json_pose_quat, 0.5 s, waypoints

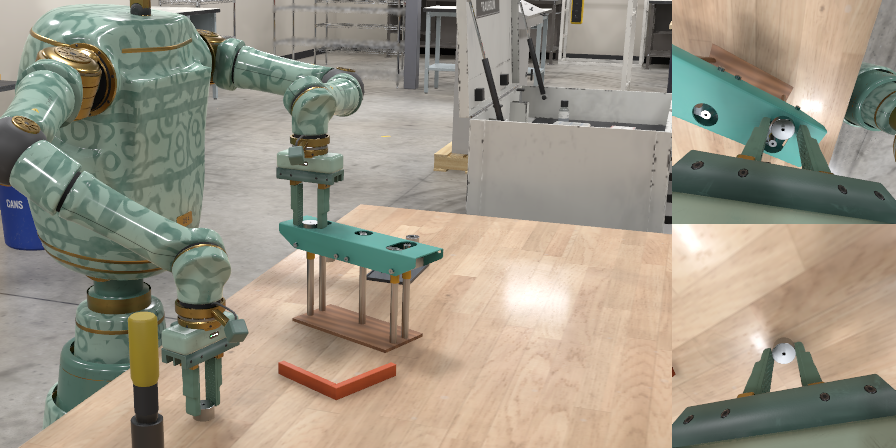R 429 -466 26, 0 0 -100, -26 -96 0, 30. L 423 -33 185, 0 1 -100, -99 13 0, 38. Base. Camera 1033 -1607 635, -32 91 -26, 94 34 1
{"right": {"position": [0.429, -0.466, 0.026], "rotation": [0.001, -0.991, 0.133, 0.000], "gripper": 0.030}, "left": {"position": [0.423, -0.033, 0.185], "rotation": [0.003, -0.659, 0.752, 0.001], "gripper": 0.038}, "base": [0.000, 0.000, 0.000]}

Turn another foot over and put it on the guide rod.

{"right": {"position": [0.436, -0.436, 0.071], "rotation": [0.002, -0.996, 0.088, -0.001], "gripper": 0.020}, "left": {"position": [0.425, -0.020, 0.200], "gripper": 0.061}}
